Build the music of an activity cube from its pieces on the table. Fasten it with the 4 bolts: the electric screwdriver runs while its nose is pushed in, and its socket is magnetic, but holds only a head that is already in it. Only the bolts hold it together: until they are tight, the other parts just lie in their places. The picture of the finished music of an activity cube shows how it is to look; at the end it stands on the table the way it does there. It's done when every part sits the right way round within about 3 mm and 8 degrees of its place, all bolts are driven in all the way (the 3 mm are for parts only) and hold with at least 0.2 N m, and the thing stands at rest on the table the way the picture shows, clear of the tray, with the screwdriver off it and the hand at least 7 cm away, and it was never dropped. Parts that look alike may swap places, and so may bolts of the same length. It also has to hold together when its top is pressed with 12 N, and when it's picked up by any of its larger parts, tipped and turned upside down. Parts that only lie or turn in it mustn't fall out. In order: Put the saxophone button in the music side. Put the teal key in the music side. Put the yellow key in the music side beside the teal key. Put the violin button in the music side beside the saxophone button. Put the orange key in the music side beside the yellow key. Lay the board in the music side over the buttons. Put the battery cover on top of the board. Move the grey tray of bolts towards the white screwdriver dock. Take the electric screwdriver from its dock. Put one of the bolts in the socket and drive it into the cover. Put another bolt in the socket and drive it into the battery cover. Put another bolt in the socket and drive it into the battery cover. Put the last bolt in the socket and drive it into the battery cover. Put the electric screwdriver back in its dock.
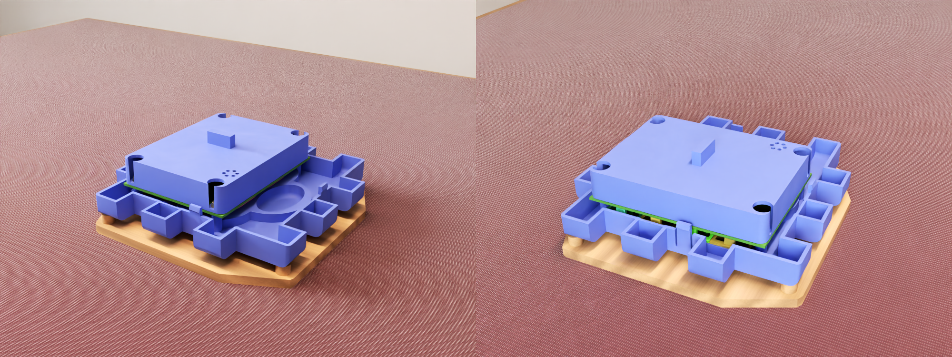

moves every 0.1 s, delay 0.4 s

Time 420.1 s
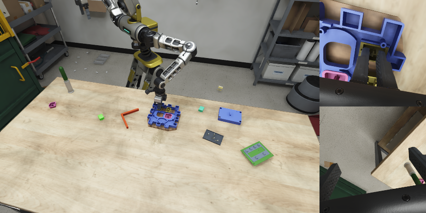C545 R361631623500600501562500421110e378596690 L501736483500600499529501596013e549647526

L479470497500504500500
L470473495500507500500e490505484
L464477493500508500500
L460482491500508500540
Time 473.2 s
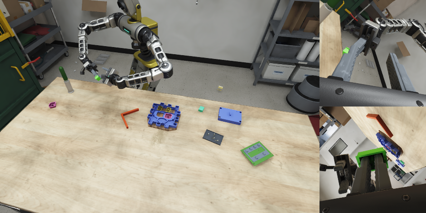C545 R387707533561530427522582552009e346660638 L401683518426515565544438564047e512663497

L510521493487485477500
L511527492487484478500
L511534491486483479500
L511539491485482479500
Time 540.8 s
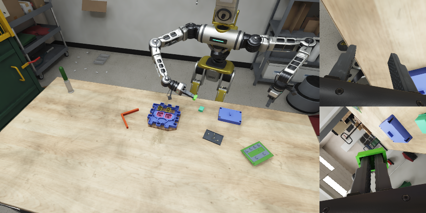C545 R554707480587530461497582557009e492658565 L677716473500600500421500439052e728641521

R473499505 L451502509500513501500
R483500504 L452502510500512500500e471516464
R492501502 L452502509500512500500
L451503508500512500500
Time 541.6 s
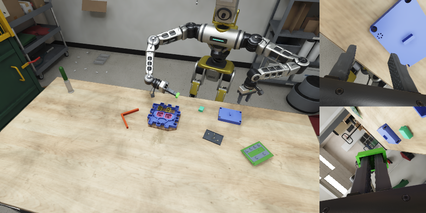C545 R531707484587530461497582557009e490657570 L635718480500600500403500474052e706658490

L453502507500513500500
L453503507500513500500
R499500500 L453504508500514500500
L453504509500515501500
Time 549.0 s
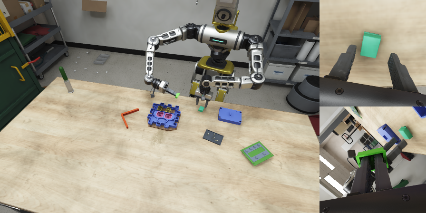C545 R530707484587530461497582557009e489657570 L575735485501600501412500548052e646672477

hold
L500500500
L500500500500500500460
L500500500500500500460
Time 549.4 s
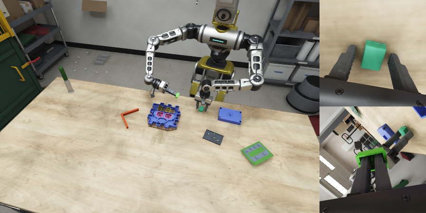C545 R530707484587530461497582557009e489657570 L576742485501600501412500548052e646675478

L500500500500500500460
L500500500500500500490
L500500500500500500490
L500500500500500500490
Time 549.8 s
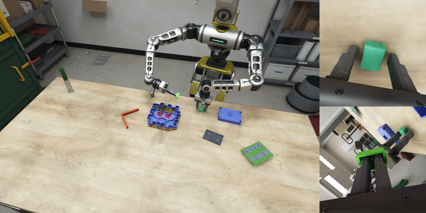C545 R530707484587530461497582557009e489657570 L576742485501600501412500548029e646675478

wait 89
R499501499498499502500 L500499500
R498502499496498506500 L500497499
R497504499493495511500 L500492499
R496506499490493516500 L500488500
R495507498487490520500 L500485500
R494508498485488522500 L500484500
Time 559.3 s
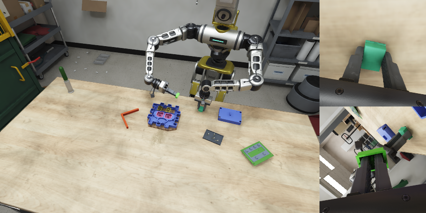C545 R530707484586532461494583555009e489657570 L575742485501600501412500548029e646675478

R492508497485487523500 L500487500
R491508497487486523500 L500492501
R490508497488485522500 L500496500
R489508498488484521500e503488492
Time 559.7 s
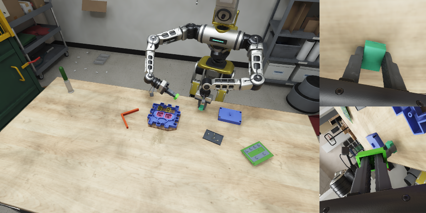C545 R529710484582544464471586541009e489655569 L576737485500600501412500548029e646673477

R489508498488482521500
R490509498490481521500
R490511498491480520500
R488510497492480520500
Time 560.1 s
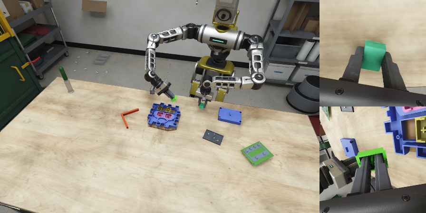C545 R524714482569566470434574510009e491649565 L576733485501600501412500548029e647671477

R488509497493479519500
R489509498494478519500
R491510498495477518500
R491509498496476518500
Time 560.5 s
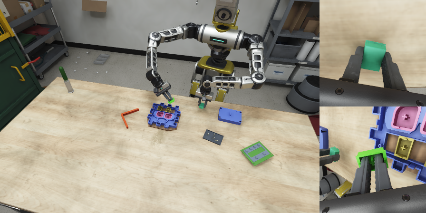C545 R519718481554581477416550477009e493646561 L576733485501600501412500548029e646671477

R491509498498476517500
R491509498499476517500
R492509499500475516500
R492509500501475515500e512495485
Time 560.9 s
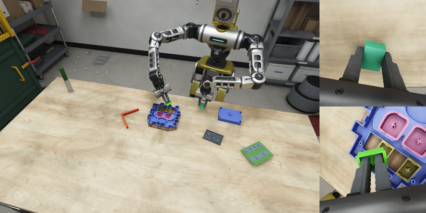C545 R515722481539591483418526449009e495645557 L576733485501600501412500548029e646671477

R493509500502476514500
R494507500503478513500
R496505500503484509500
R497504500502490506500
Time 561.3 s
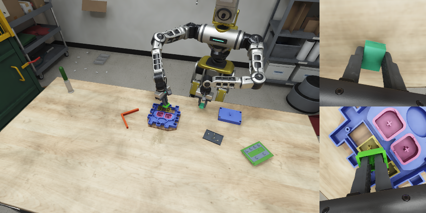C545 R511726480519598492439506421009e499644550 L576733485501600501412500548029e646671477

R499503500501495503500
R500501500
hold
hold
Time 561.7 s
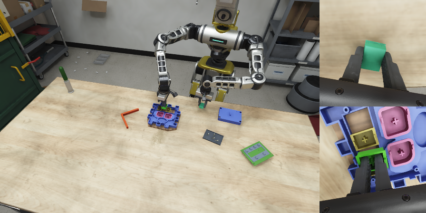C545 R509729480503600499467500406009e504643545 L576733485501600501412500548029e646672476

hold
hold
hold
hold
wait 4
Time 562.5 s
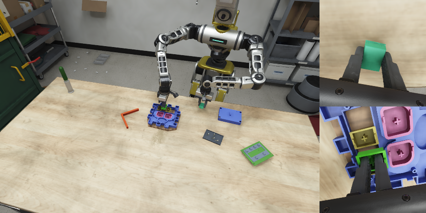C545 R508730480500600500471500404009e505643544 L576733485501600501412500548029e646672476

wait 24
R500501501
R500503502500499500500
R499506504e497505503
R500508505 Le500498500
R500507504e496507503
R500505502
R500505501
hold
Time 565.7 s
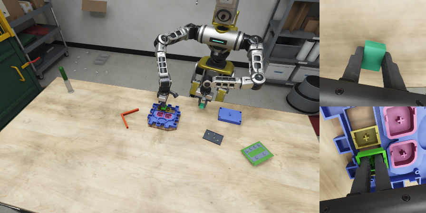C545 R508732481500600501472501404009e504644545 L576733485501600501412500548029e647672476

hold
hold
hold
hold
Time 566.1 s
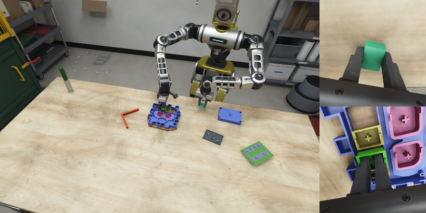C545 R508734482500600500472500404009e503646546 L576733485501600501412500548029e646671476

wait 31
R500501500
R499502500
R499503499
R500503499
R501503500
R501503500
R501504500
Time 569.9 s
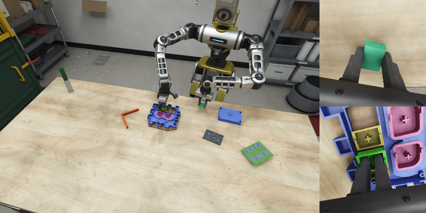C545 R508734482500600500472500404009e503646546 L576733485501600501412500548029e646671476

R500505500
R500506500
R500505500
R500504500
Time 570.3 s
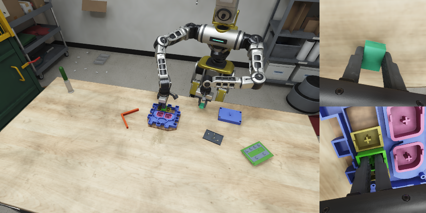C545 R508735482500600500472500404009e504647545 L576733485501600501412500548029e646671476

R500505500
R500504501
hold
hold
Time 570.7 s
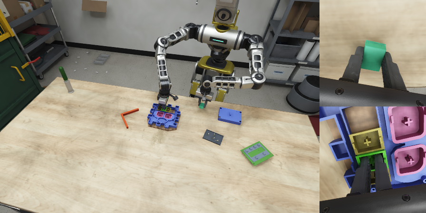C545 R508738482500600500472500404009e504649545 L576733485501600501412500548029e646671476

hold
hold
hold
hold
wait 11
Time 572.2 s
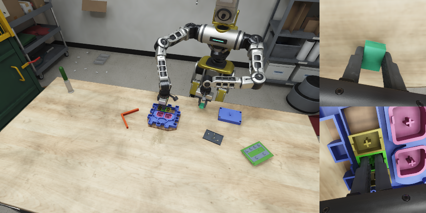C545 R508739482500600500472500404009e504649545 L576733485501600501412500548029e646671476

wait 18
R500502500500500500514
R500502500500500500503
hold
L500500500
hold
hold
hold
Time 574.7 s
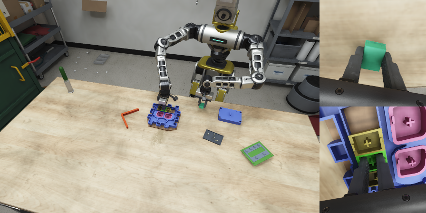C545 R508739482500600501472501404012e504650545 L576733485501600501412500548029e646671476

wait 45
R500498500 L499497500501500501500
R500495500 L498494501502499502500
R500489500 L496491502506498504500
R500484501 L494490503510498506500
R501480502499504499500 L491490504513497508500
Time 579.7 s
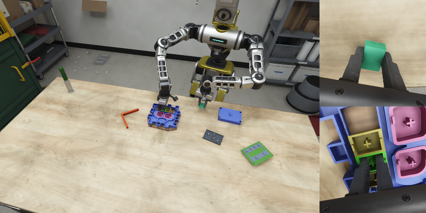C545 R508739482500600500472500404012e504649545 L576733485500600501412500548029e647671476

R502479504498509498500 L489491505515496509500
R503482505496516496500 L489491506516496510500
R504487506495523494500 L488491505516496510500
R505491506494528492500 L487490506517496510500
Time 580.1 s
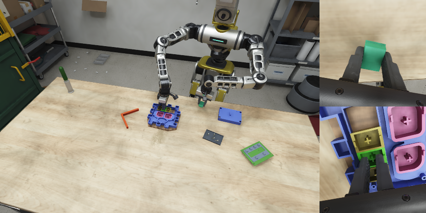C545 R508735482500600500472500404012e503647546 L574730486495599509411491545029e649671476

R505493505494530491500 L486490505517496510500
R505494506495531490500 L486491505517496509500
R505494506495531489500e490494519 L484491505517496509500
R506495507496531488500 L484490506517497509500
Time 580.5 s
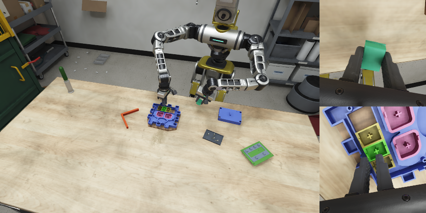C545 R510727484505600494450497413012e499641552 L569726488480593531412469535029e652674477

R507495507497531486500 L485490506518497508500
R507494507498530485500 L486489505518497508500
R507495508498529485500e489506523 L486490506517497508500
R508495508499529484500 L486491505517497508500
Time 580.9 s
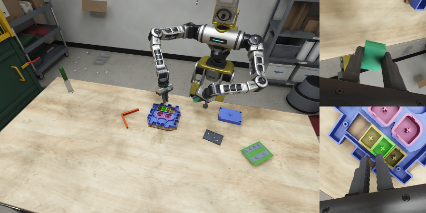C545 R512724486513597481416501445012e493639560 L562722490465578552416449519029e652679479

R508495509499529483500 L486491506518498508500
R508496509500528482500 L487492506518498508500
R507495509500527481500 L487491506518498508500
R507495510501526481500 L488492506518498508500
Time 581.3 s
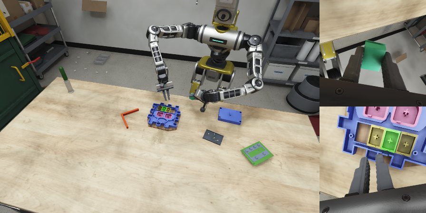C545 R515722489523592469403519487012e489639570 L556717493454556569423437500029e648684482

R508496511502526480500e495508524 L489494506518499508500
R508495511503525479500 L491494506517499507500
R508495511503524478500 L493495507515499506500
R508494509503524477500 L495496505511500505500
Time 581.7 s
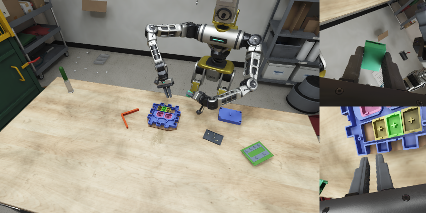C545 R519720493531585457415545527012e486640579 L550713495446530579431430479029e642689487

R508496509504523476500 L496497504507500503500
R508496509505522475500 L497498502503500501500
R509496509505521475500
R509496509505520475500
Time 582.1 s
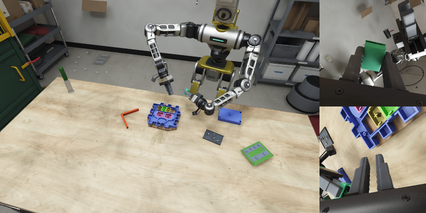C545 R522717499538575446454567559012e484644592 L546710498443501582440431459029e634693493

R508496508505519474500
R508496507506518473500
R508496507506517472500
R509496506507515472500
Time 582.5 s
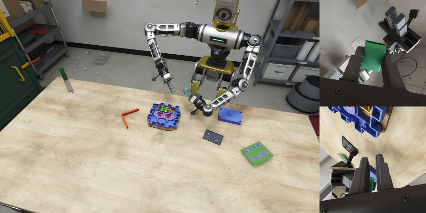C545 R526715502545563437503570572012e484647600 L545709499443496582441432456029e633693494

R508496506507514472500
R507496506507514471500
R507496507508513470500
R507496505508511470500
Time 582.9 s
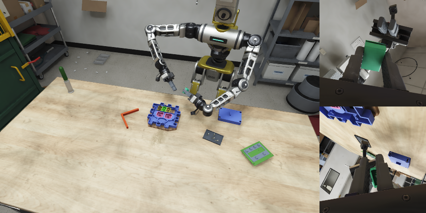C545 R529714505549551430544555571012e485652605 L545709499443496582441432456029e633693494

R507497503508510470500
R506497502509509469500
R506497502509508469500
R506496501509507469500
